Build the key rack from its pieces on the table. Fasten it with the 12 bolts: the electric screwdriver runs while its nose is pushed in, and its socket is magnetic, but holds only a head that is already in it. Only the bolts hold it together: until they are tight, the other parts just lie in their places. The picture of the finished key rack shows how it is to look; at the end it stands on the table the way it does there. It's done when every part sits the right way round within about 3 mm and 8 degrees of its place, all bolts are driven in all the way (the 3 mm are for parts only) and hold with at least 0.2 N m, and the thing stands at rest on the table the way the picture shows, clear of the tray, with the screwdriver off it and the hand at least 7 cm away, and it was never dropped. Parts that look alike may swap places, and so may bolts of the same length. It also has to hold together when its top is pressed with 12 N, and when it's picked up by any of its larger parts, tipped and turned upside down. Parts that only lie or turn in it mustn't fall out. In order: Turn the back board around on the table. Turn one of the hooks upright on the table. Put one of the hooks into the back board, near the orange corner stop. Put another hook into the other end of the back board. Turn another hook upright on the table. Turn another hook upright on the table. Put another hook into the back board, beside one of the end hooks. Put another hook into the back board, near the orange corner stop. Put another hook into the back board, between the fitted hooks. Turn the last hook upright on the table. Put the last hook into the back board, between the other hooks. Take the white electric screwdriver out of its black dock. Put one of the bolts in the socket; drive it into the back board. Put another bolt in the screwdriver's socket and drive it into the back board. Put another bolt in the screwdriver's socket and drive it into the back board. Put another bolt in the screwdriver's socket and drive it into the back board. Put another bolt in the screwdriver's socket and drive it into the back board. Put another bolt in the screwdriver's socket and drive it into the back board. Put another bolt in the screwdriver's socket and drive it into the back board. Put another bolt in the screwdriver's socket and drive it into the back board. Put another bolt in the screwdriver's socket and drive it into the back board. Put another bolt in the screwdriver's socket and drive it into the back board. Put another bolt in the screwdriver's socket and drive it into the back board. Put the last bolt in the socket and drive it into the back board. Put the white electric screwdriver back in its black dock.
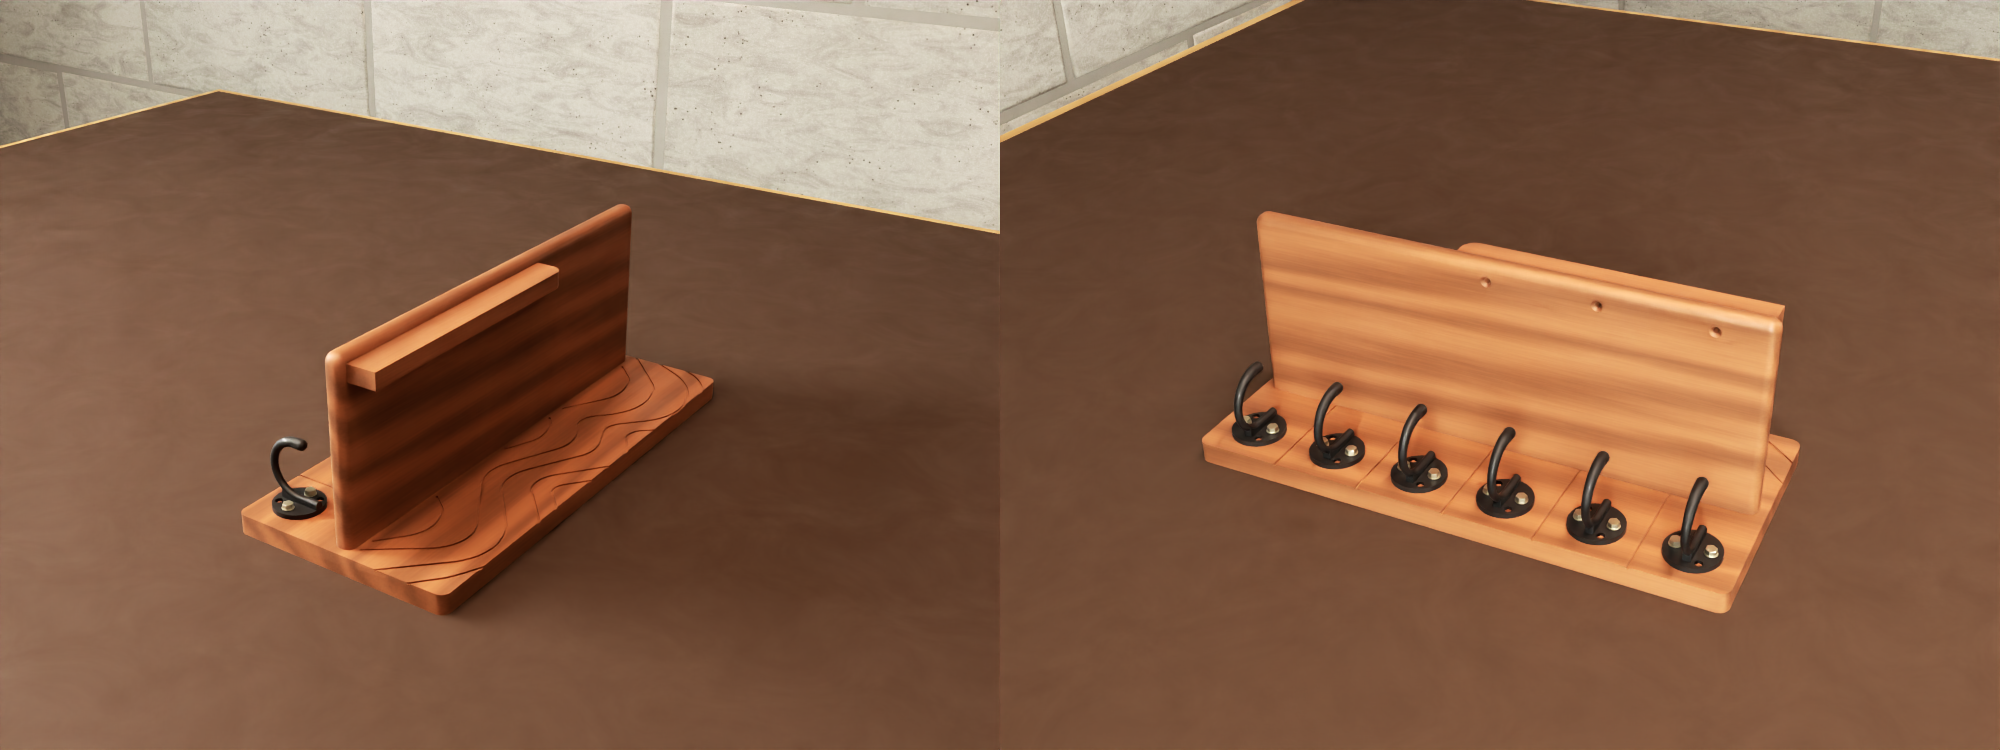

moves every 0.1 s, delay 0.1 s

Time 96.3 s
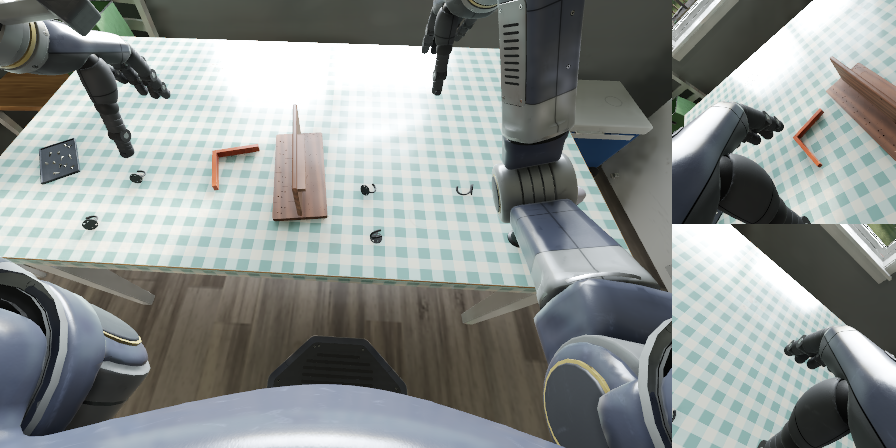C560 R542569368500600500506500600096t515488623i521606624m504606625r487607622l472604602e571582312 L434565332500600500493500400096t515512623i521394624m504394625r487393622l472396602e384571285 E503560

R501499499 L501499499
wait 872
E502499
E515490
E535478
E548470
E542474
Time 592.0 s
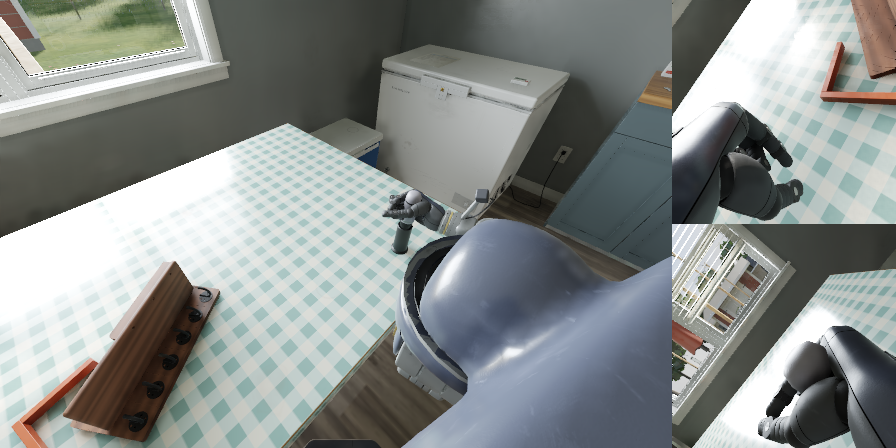C545 R531610378401499489489499599002t516519627i521528612m506543577r490538575l478537574e543632295 L357616234500600500525500403006t515468625i516439625m506456574r490460566l478461559e410620197 E455545

Rt501510500i500501501
Ri501498499
hold
Ri500499499
Rt500512499
Ri500500501
hold
Rt500509500i500499500
Ri500498498
hold
Rt501511499i501499499
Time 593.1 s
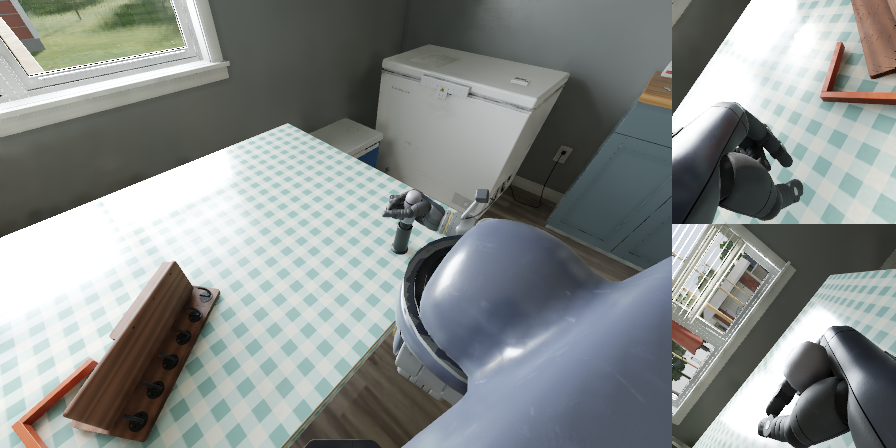C545 R531610378401499489489499599004t515518627i521530614m506543577r490538575l478537574e543632296 L357616234500600500525500403006t515468625i516439625m506456574r490460566l478461559e410620197 E455545

Ri500501500
hold
Rt500509500
Rt500508500i500499500
hold
hold
Rt500510500
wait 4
Rt501512499
Ri500501500
hold
Rt500509500i500499500
Rt500508500
hold
hold
Rt500511500
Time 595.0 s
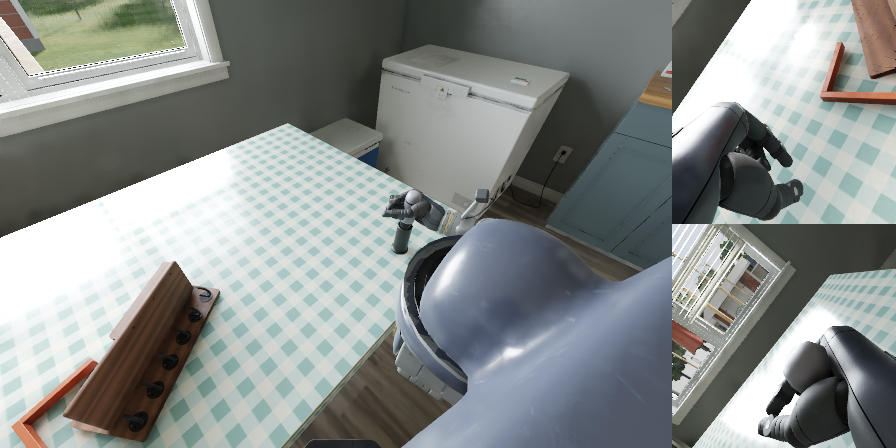C545 R531610378401499489489499599005t515518627i520531615m506543577r490538575l478537574e543632296 L357616234500600500525500403006t515468625i516439625m506456574r490460566l478461559e410620197 E455545

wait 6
Ri501500499
hold
hold
Ri500501501
hold
Rt501512499
Ri500499499
hold
Rt500509500
Li500499501
Ri500500501 Lt500508501i499490502
Lt499523502i498475502
Rt501511499 Lt500533500i499465499
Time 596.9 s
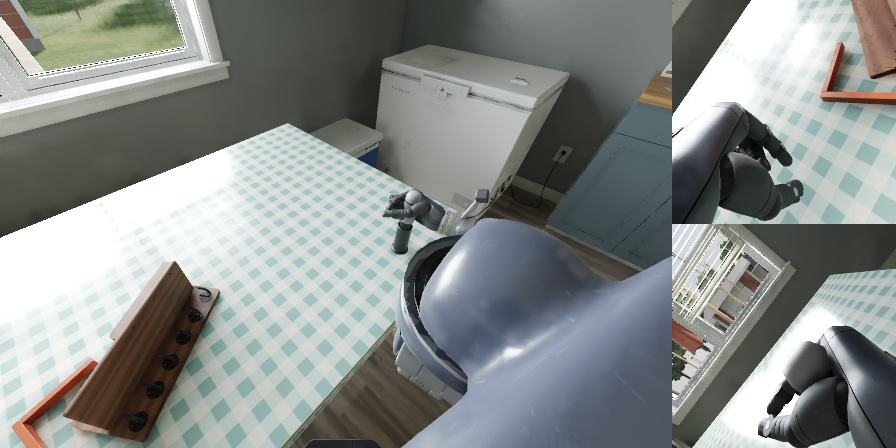C545 R531610378401499489489499599005t515518627i520531614m506543577r490538575l478537574e543632296 L357616234500600500525500403009t515470625i515435626m506456574r490460566l478461559e410620197 E455545

Ri501499499 Lt500533498i500470497
Ri501498498 Lt500523496i501481496
Lt500512497
Rt500508500i500499500
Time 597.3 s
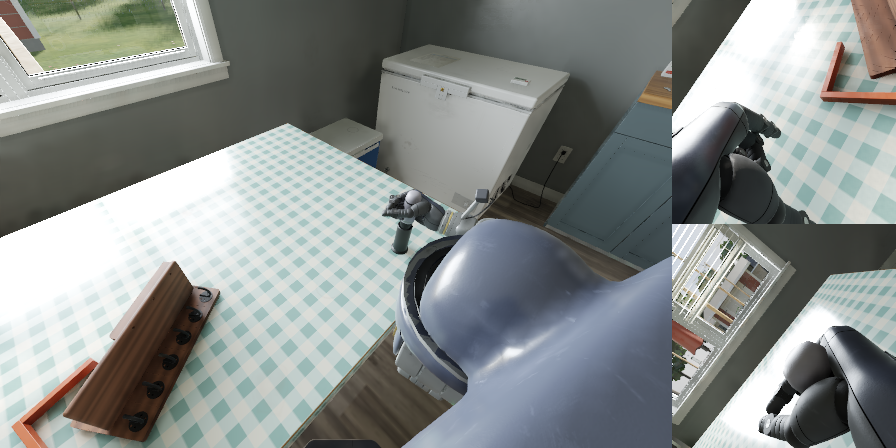C545 R531610378401499489489499599002t516520626i521532615m506543577r490538575l478537574e543632296 L357616234500600500525500403062t515505625i514399625m506456574r490460566l478461559e410620197 E455545

hold
hold
Ri500499499
hold
Lt500496501i500502500
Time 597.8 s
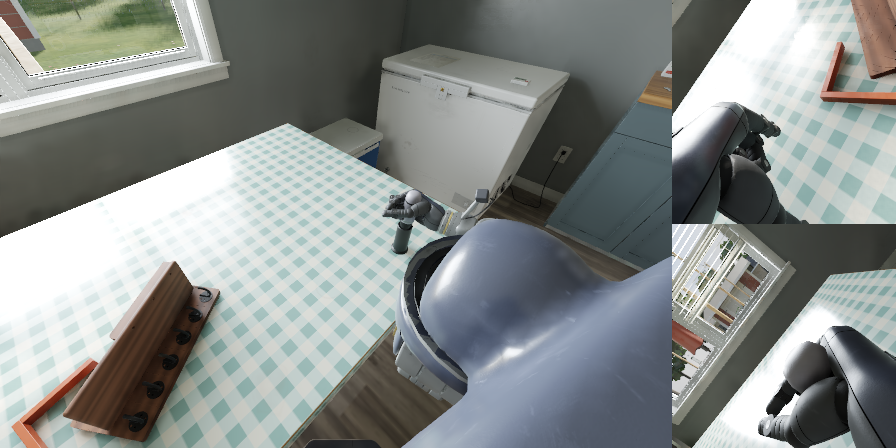C545 R531610378401499489489499599003t516519627i520531615m506543577r490538575l478537574e543632296 L357616234500600500525500403070t515512623i515397625m506456574r490460566l478461559e410620197 E455545

R504497499499501499500 Lt500485502i500510501
R503493499500500500500 Lt500483499i500511500
R502487499 Lt500486495
R501482500 Lt500489488i500509489
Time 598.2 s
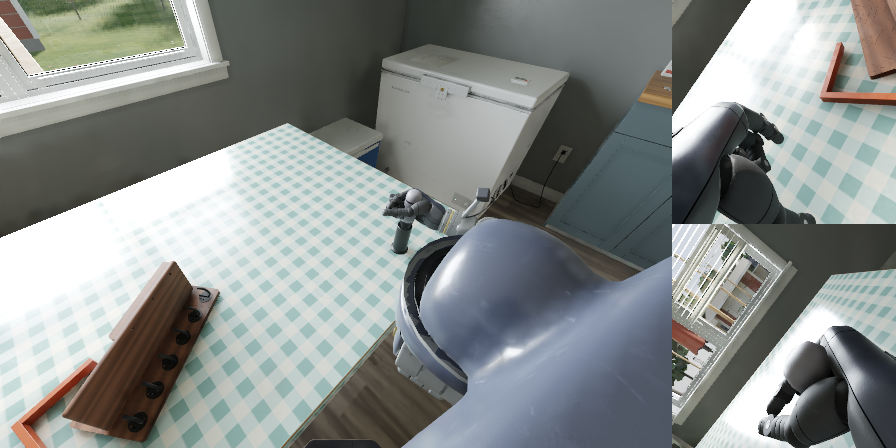C545 R531609378401498488488500599003t516519627i520531615m506543577r490538575l478536574e543632296 L357615234500600500525500403052t515499624i515408626m506456574r490460566l478461559e409620197 E455545

R500475499 Lt501490485i501512482
R500468498 Lt501489488i501510484
R500464499500500499500e510495508 Lt501488493i501509492
R499463500 Lt501491498i501510499
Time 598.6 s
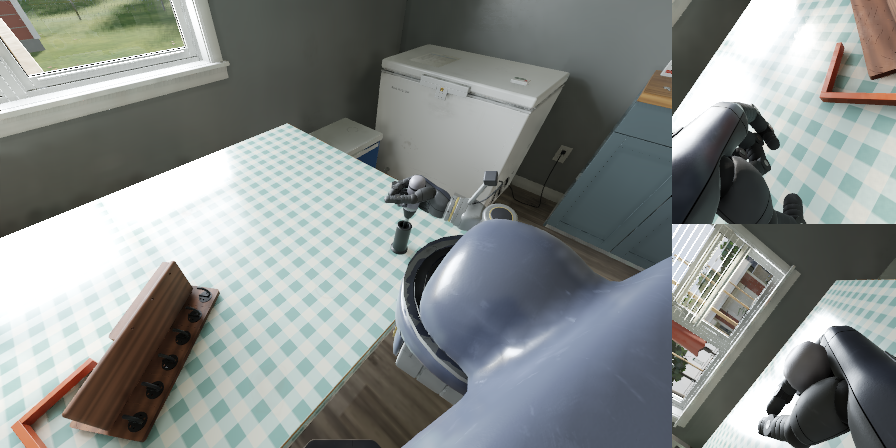C545 R531597378401499488488500599003t516519627i520531615m506543577r490538575l478536574e544631298 L357615234500600500525500403028t516482608i516423608m506456574r490460566l478461559e409620197 E455545

R498465500499500499500 Lt501489499i501512500
R496468501498500500500 Lt501493500i501510500
R487473502494500501500 Li501505500
R476478504488501502500 Lt500496500i500503500
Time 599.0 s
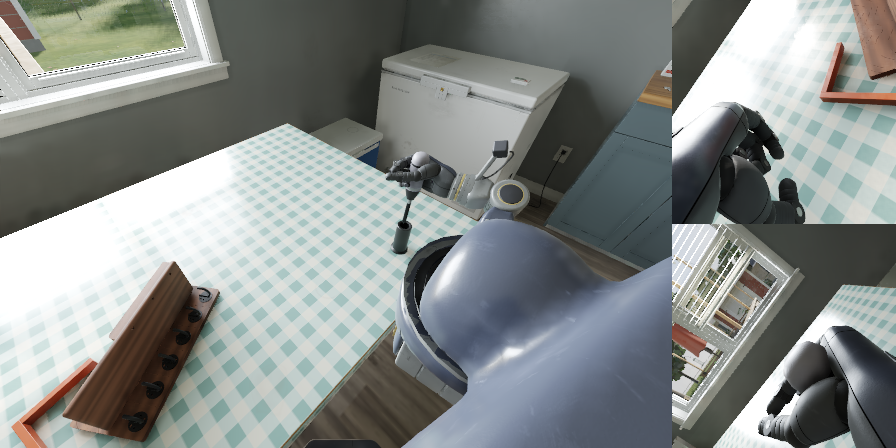C545 R529583379401498489488503599003t516519627i520531615m506543577r490538575l478536574e548628303 L357615234500600500525500403009t517471606i518436608m506456574r490460566l478461559e409620197 E455545

R468483504484501502500 Lt500503499i501504499m500500499
R464488504483501503500 Lt500497497i502510496m500500497r500500497l501500498
R462492503483501503500 Lt501490494i503514492m500500497
R461496502482501503500 Lt501488495i502511494m500500497r500500497l501500497
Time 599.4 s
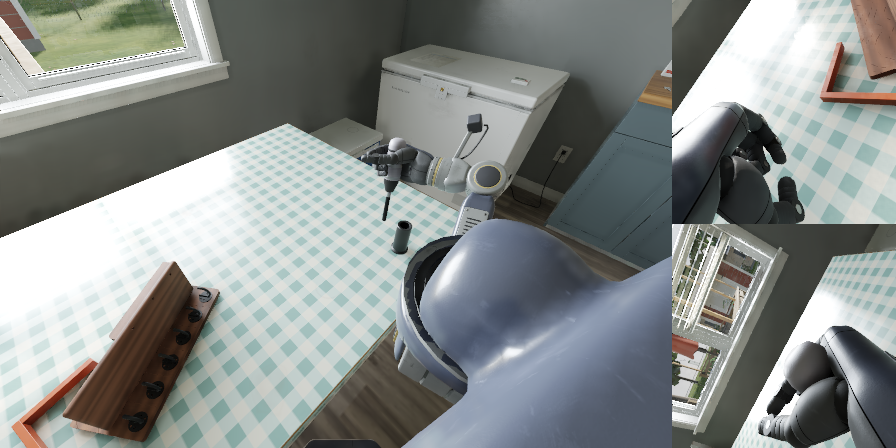C545 R514577381401491491489526596003t516519627i520531615m506543577r490538575l478536574e547628305 L357616234500600500525500403003t517468605i519444605m506456572r490460564l479461558e409620197 E455545

R462499500482502503500 Lt500502503i498492504m500500502r500500502l500500502
R464502499483502503500 Lt499505503i498489506m500500503r500500502l500500502
R463503499484501502500 Lt499506503m500500502r500500502
R461504498484501502500 Li499497501m500500501r500500501l500500501
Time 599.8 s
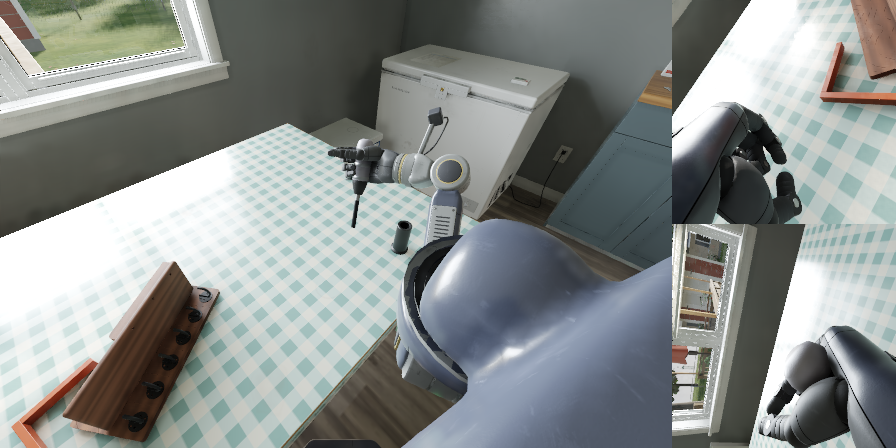C545 R498577382401484496488549586003t516519627i520531615m506543577r490538575l478536574e543628306 L357616234500600500525500403003t517466605i519440607m506457573r490460565l479461559e409620197 E455545

R460505496484501503500e494501500 Lt500501501m500500501
R460506494484501503500t499510500
R461506492485501502500
R461505490486501502500i501500500
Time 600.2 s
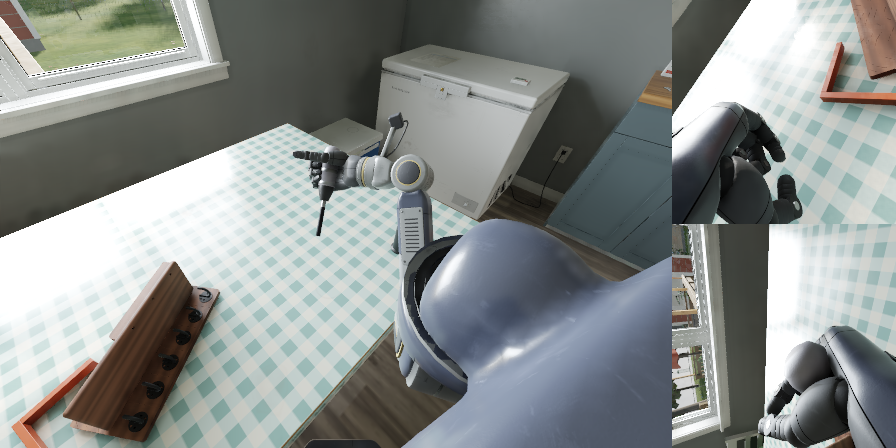C545 R482579381402480501487566574003t515519627i520531615m506543577r490538575l478536574e540629306 L357616234500600500525500403005t517468606i518439608m506457574r490460566l479461560e409620197 E455545

R461505489487501502500t501511499
R461505488487501502500t501510499l501503486
R461505487488501502500t501509499i500499499
R462505486489500502500t500507500
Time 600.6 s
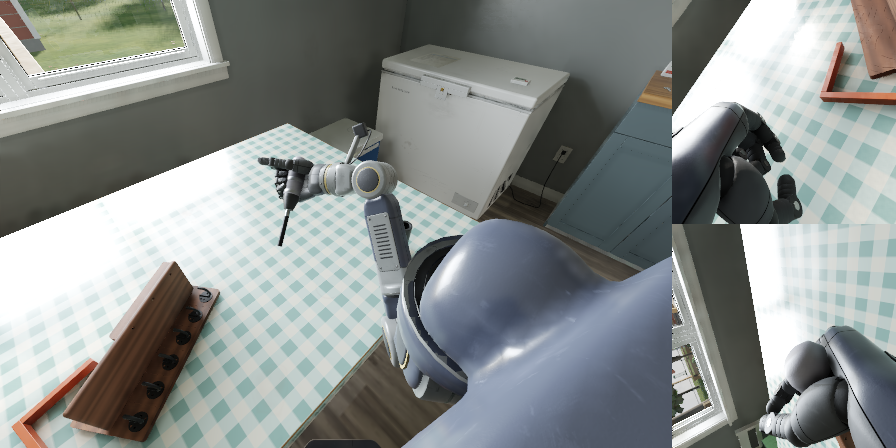C545 R462582376403476507484580558001t515522627i521532615m506543577r490538575l478536574e535630306 L357616234500600500525500403005t517468606i518438608m506457574r490460566l479461560e410621197 E455545

R461504486490500502500
R461503486491501502500
R461501484493501501500e490497507
R462498484494500500500
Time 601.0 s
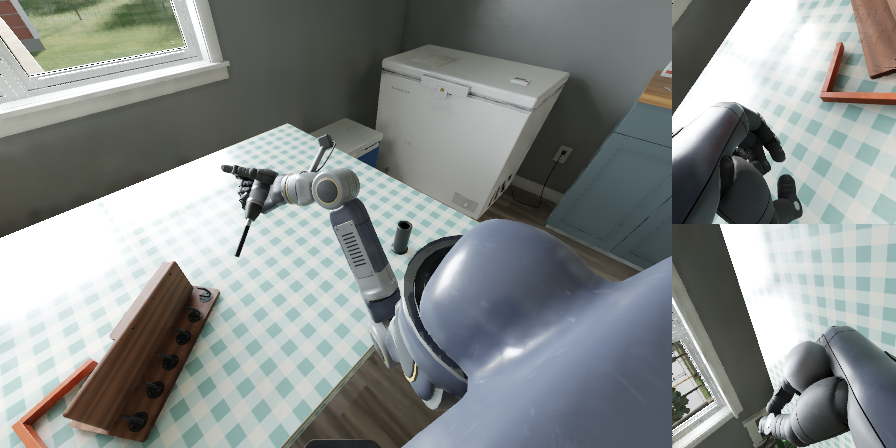C545 R445584370404474511481587546003t515520627i520532615m506543577r490538575l478536574e530630306 L357616234500600500525500403005t517468606i518438608m506457574r490460566l479461560e410621197 E455545

R469496486496500500500
R479496489t501509499
R490497494
R497498498
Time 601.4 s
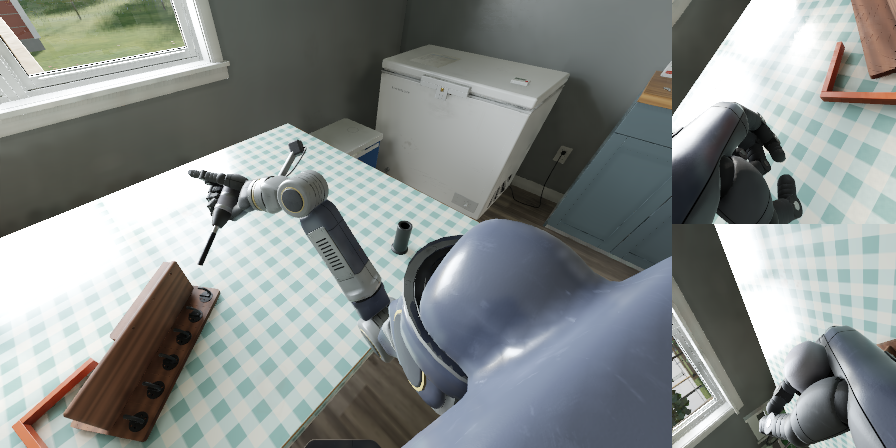C545 R433583366404474513481589542002t515521627i520532615m506543577r490538575l478536574e526628309 L357616234500600500525500403005t517468606i518438608m506457574r490460566l479461560e410621197 E455545

Rt500507500
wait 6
Rt501508499
hold
hold
R501499499499500500500
hold
hold
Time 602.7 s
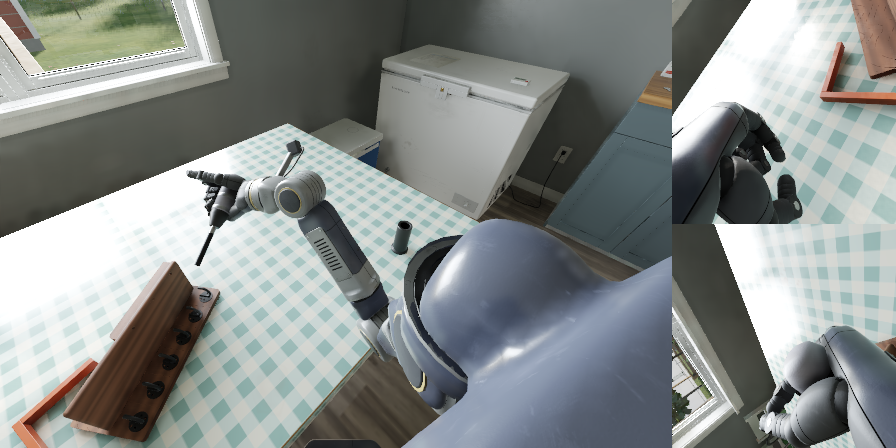C545 R432583365404473513481589542000t515522626i520532615m506543577r490538575l478536574e525628310 L357616234500600500525500403005t517468606i518438608m506457574r490460566l479461560e410621197 E455545

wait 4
B500505500
B500513500
B500523500
B500533500
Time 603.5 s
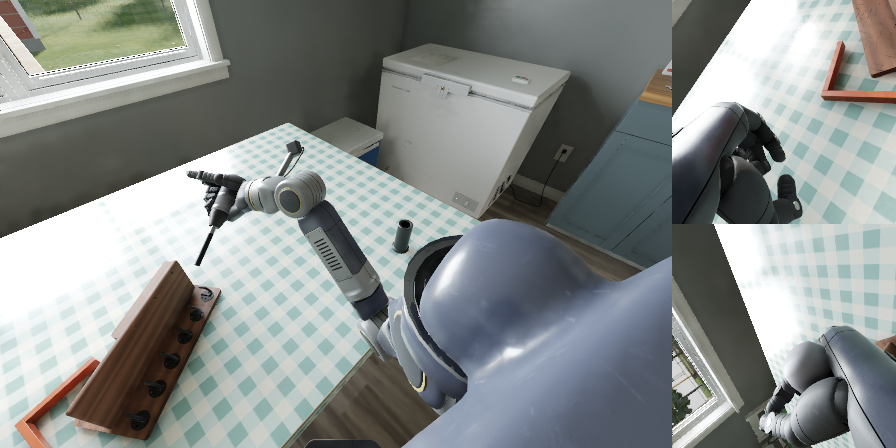C545 R432583365405473513480589542000t515522626i520532615m506543577r490538575l478536574e524628309 L357615234500600500525500403005t517468606i518438608m506457574r490460566l479461560e409620196 E455545

B500542500
B500548500
R500498498 B500554500
Rt500506500 B501560500
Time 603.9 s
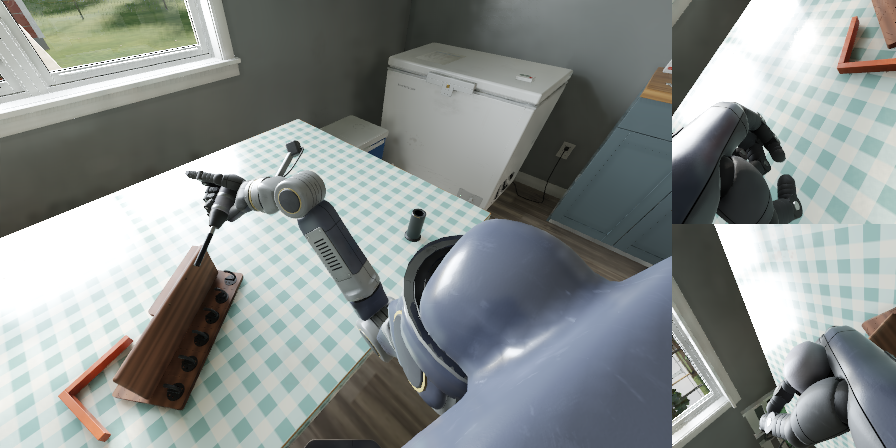C545 R432583365404473513481589542000t515522626i520532615m506543577r490538575l478536574e525628309 L357616234500600500525500403005t517468606i518438608m506457574r490460566l479461560e409620197 E455545

B501564500
B500566500
B500567500
B500567500
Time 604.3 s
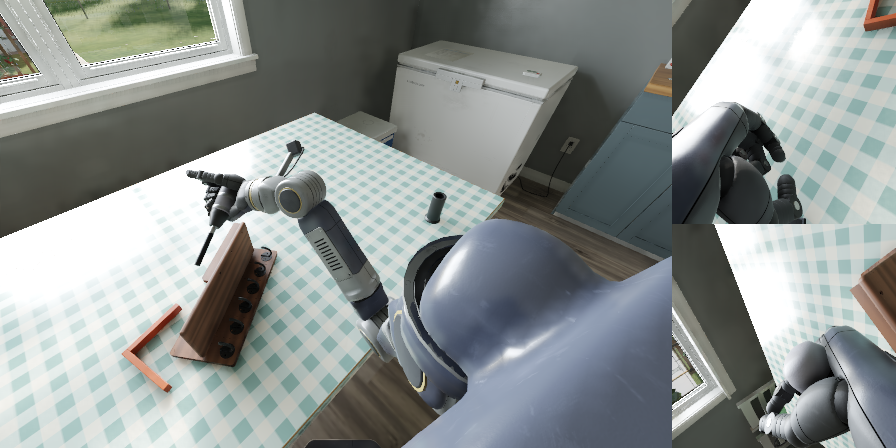C545 R432583365404473513481589542002t515521627i520532615m506543577r490538575l478536574e525628309 L357616234500600500525500403005t517468606i518438608m506457574r490460566l479461560e410620197 E455545

B500565501
B500562501
B500557500
B500552499
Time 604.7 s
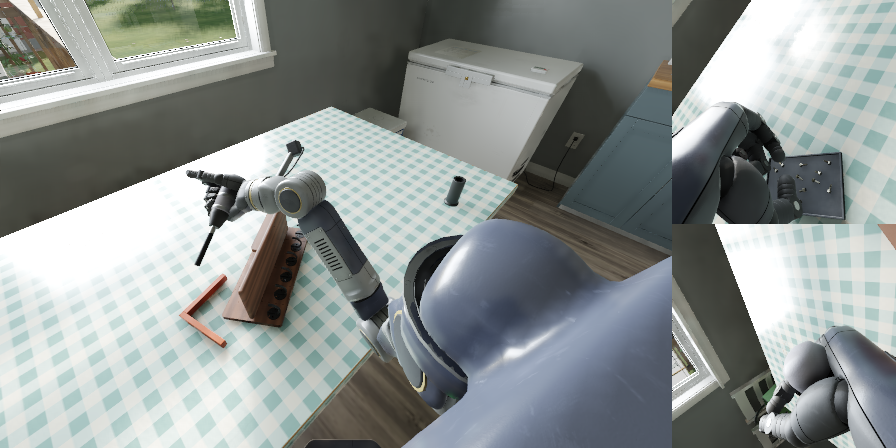C545 R432583365404473513481589542002t515521627i520532615m506543577r490538575l478536574e526628310 L357616234500600500525500403005t517468606i518438608m506457574r490460566l479461560e410621197 E455545

B500545500
B500537500
B500528500
B500519500
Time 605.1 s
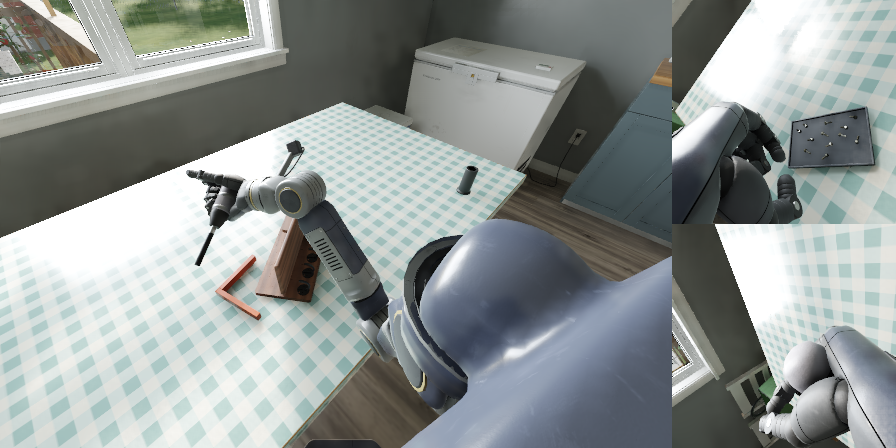C545 R433583365404473513481589542002t515521627i520532615m506543577r490538575l478536574e526628310 L357616234500600500525500403005t517468606i518438608m506457574r490460566l479461560e410621198 E455545

B500510500
Rt501507500
Ri500500501
hold
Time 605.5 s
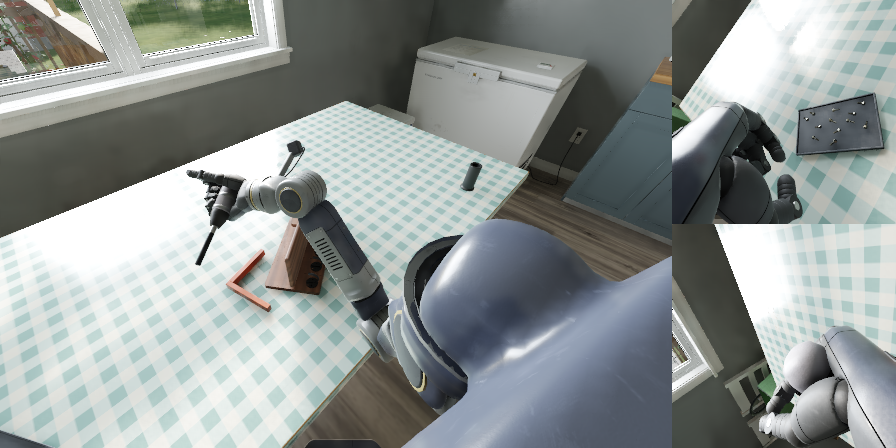C545 R433583366405473513481589542002t515521627i520532615m506543577r490538575l478536574e526628310 L357616234500600500525500403005t517468606i518438608m506457574r490460566l479461560e410621197 E455545

Ri500499499
Ri501497498
hold
Ri500499499
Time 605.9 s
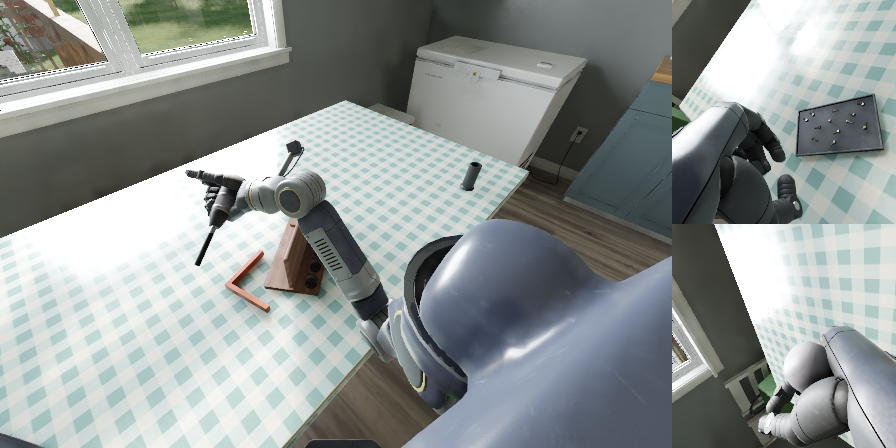C545 R432583365404473513481589542002t515520627i520532615m506543577r490538575l478536574e525628309 L357616234500600500525500403005t517468606i518438608m506457574r490460566l479461560e410621197 E455545

hold
hold
hold
hold
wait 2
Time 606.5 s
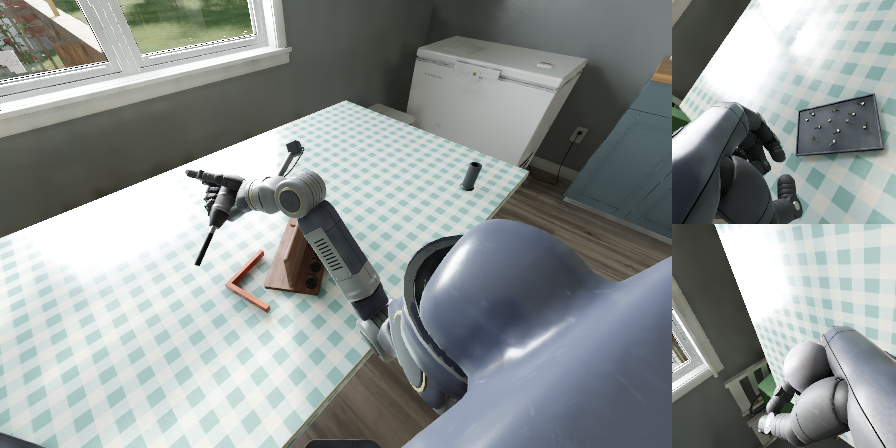C545 R432583365404473513481589542001t516522626i520532615m506543577r490538575l478536574e525628310 L357616234500600500525500403005t517468606i518438608m506457574r490460566l479461560e410621197 E455545

hold
hold
Rt500508499
hold
hold
Rt500506500
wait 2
E504501
E523505
E554510
E588516
E613520
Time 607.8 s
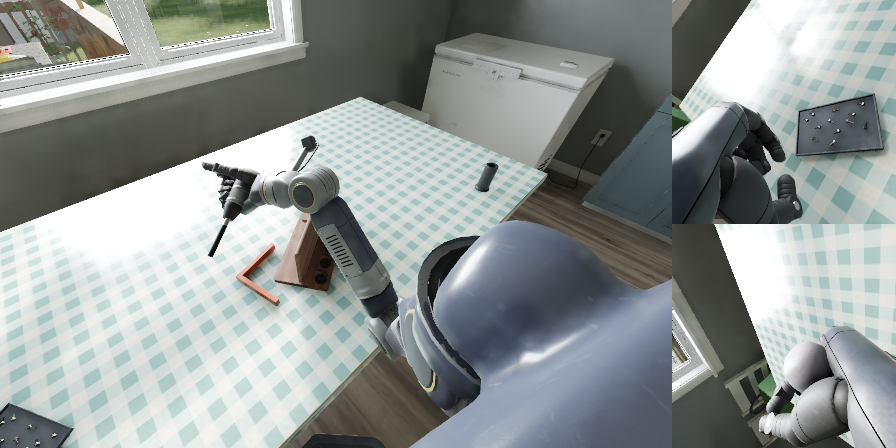C545 R439583369405473517483589543002t515521627i520532615m506543577r490538575l478536574e529628308 L357615241500600500520500402005t517468606i518438608m506457574r490460566l479461560e408620202 E458546

E624522
E616521
E592516
E557510
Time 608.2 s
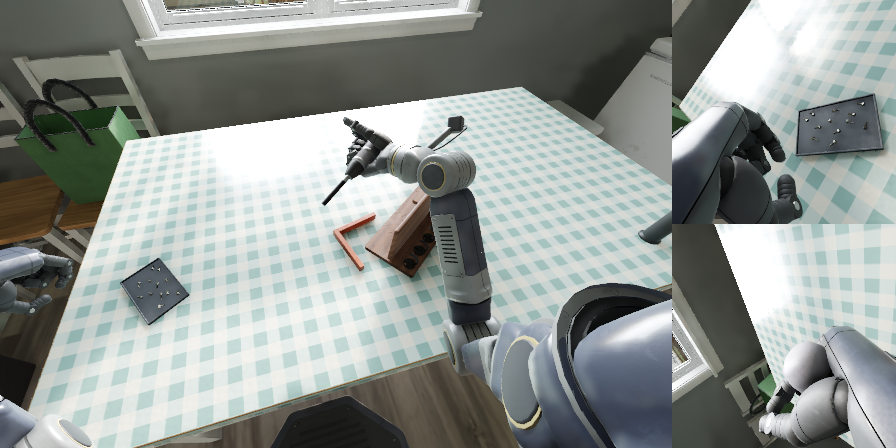C551 R518581382427473563507589546002t515521627i520532615m506543577r490538575l478536574e564626284 L382614314500600500467500405005t517468606i518438608m506457574r490460566l479461560e406619254 E489551

hold
Ri500499500
hold
hold
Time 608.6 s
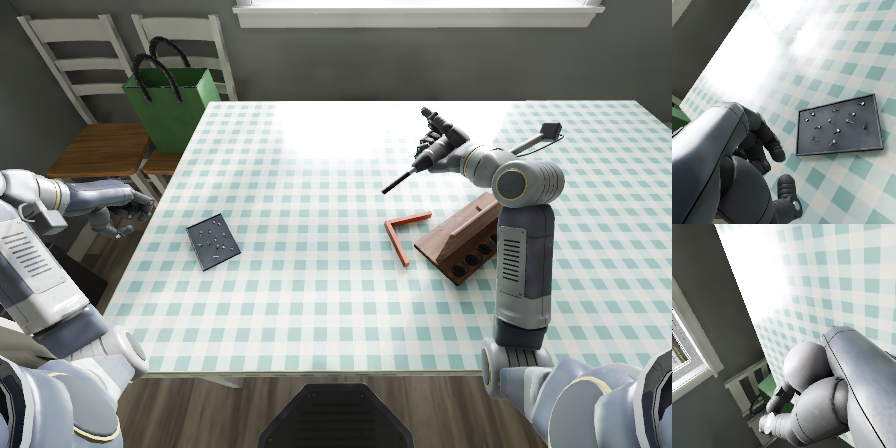C553 R546580376441473576516589543002t515521627i520532615m506543577r490538575l478536574e573625271 L400613336500600500450500414005t517468606i518438608m506457574r490460566l479461560e412618272 E500553

hold
Ri501498499
hold
hold
hold
hold
hold
hold
hold
hold
hold
hold
hold
hold
hold
hold
hold
hold
hold
Ri501498498
hold
Ri500499499
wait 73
Ri501500500
hold
hold
Ri500499500
hold
Ri500499499
Ri500498498
hold
Ri500499500
hold
hold
Ri501498499
hold
hold
hold
hold
hold
hold
hold
hold
hold
hold
hold
hold
hold
hold
Ri500498498
hold
Ri500499499
hold
hold
hold
hold
hold
hold
hold
hold
hold
hold
hold
L502503502
L506508507500501500500t500499500i500501500e498501496
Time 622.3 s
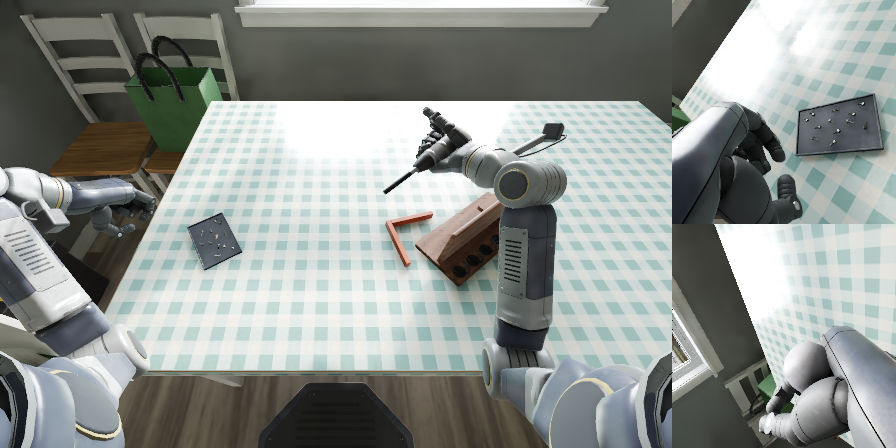C553 R547580376441473576516589543002t515521627i520532615m506543577r490538575l478536574e573625271 L401613336500600500449500414005t517468606i518438608m506457574r490460566l479461560e412618273 E500553

L512514517500505498500t500498499i500502499m500500499
L516520526500510497500t501497499i501503499m500500497r500500497l500500498
L520525532499516496500m500500497l500500497
L522527534499521494500m500500497r500500497
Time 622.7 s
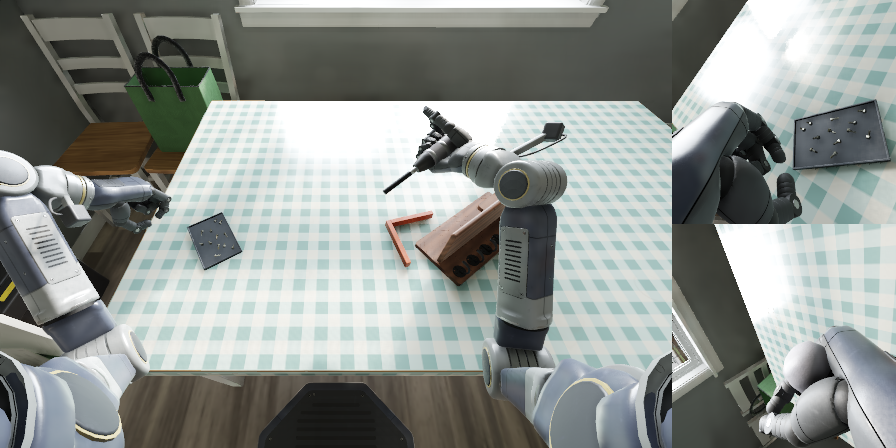C553 R547580376441473576516589543002t515521627i520532615m506543577r490538575l478536574e573625271 L405619344502600499443501418003t517466606i518440607m506457573r490460565l479461559e412618273 E500553

L522529534499523493500t499501501i499499501m500500502r500500502l500500502
L522532534498525493500t499502501m500500503r500500502l500500502
L520533530497524493500m500500502r500500502
L516532524498520495500m500500501r500500501l500500501
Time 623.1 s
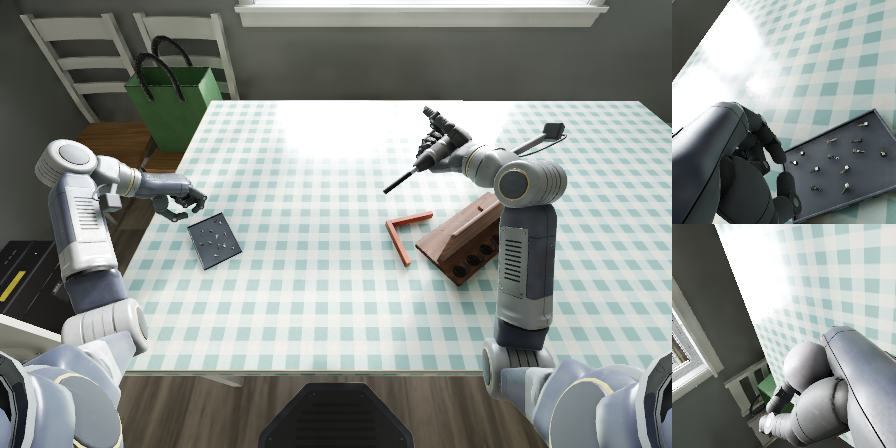C553 R547580376441473577516589543002t515521627i520532615m506543577r490538575l478536574e573625271 L415633359511599493419505442002t517466606i518440608m506457573r490460565l479461559e412611284 E500553

L511529516499513497500r500500501
L506523507500506499500
L502515500
hold
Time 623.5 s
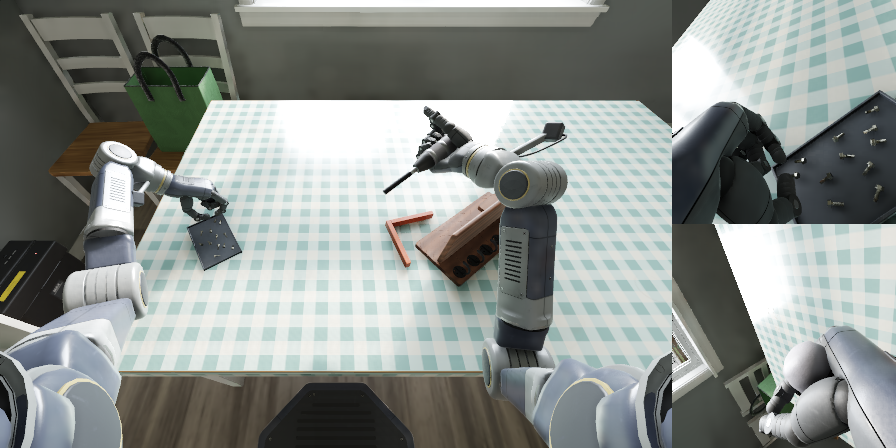C553 R547580375441473577516589543002t515521627i520532615m506543577r490538575l478536574e573625270 L420645366515598487409508460003t517467606i518440608m506457574r490460566l479461560e413603294 E500553

L500500499500500500500
L500499499
hold
hold
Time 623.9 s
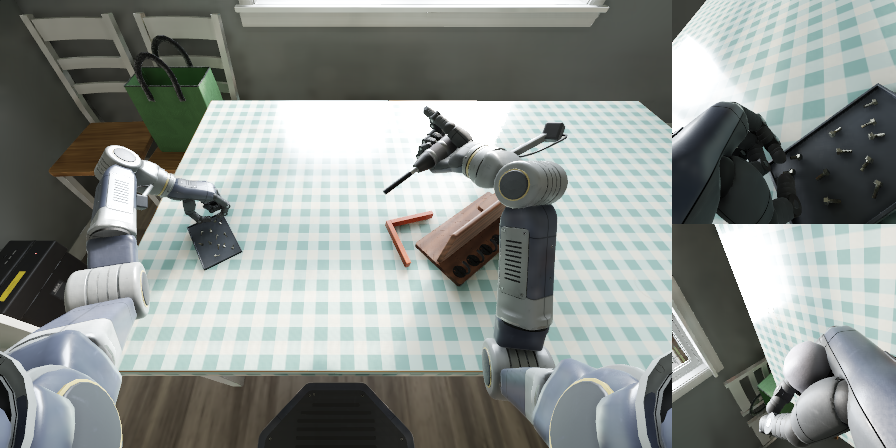C553 R547580376441473576516589543002t515521627i520532615m506543577r490538575l478536574e573625271 L420647366515598487409508460003t517467606i518440608m506457574r490460566l479461560e413603294 E500553

hold
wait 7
L501500500501502500500
L501501500501503500500
L500503500500502500500
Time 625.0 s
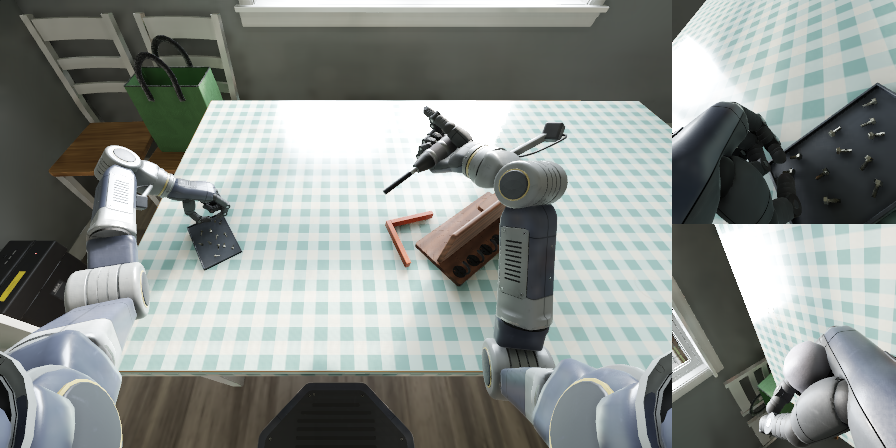C553 R547580376441473576516589543002t515521627i520532615m506543577r490538575l478536574e573625271 L420647366514598487408509461003t517467606i518440608m506457574r490460566l479461560e413603294 E500553

L500504499
L501504499
L501503499
L501503498
